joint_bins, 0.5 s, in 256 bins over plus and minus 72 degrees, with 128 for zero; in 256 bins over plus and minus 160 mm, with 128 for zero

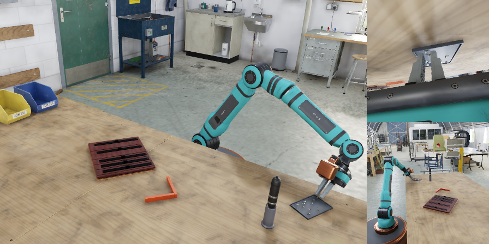R joints -75 26 90 -42 76 114, 406 729 27, 60 -27 -75, 41 91 0, 12. Base. Camera 1670 808 858, -77 -47 -43, -54 84 5

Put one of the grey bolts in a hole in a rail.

127 129 127 127 131 131 28 128 128 128
